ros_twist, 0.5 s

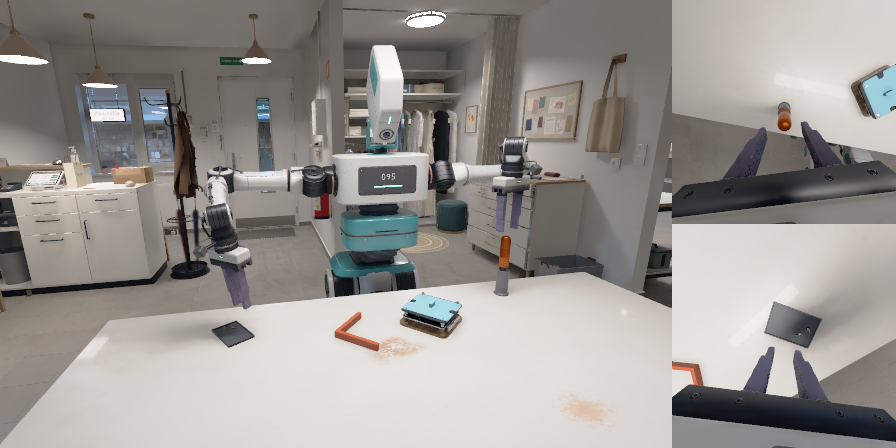R 325 -491 88, -5 14 -99, -75 -66 -6, 35. L 273 372 238, 0 0 -100, 34 -94 0, 64. Base. Camera 1289 -387 535, -96 17 -24, 18 98 -2

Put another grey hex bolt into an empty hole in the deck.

right_twist: {linear: {x: 0.000, y: -0.107, z: -0.068}, angular: {x: -0.22, y: -0.15, z: 0.81}}
right_gripper: {position: 0.035}
left_twist: {linear: {x: 0.000, y: 0.000, z: 0.000}, angular: {x: 0.00, y: 0.00, z: 0.00}}
left_gripper: {position: 0.064}
cmd_vel: {linear: {x: 0.000, y: 0.000}, angular: {z: 0.000}}
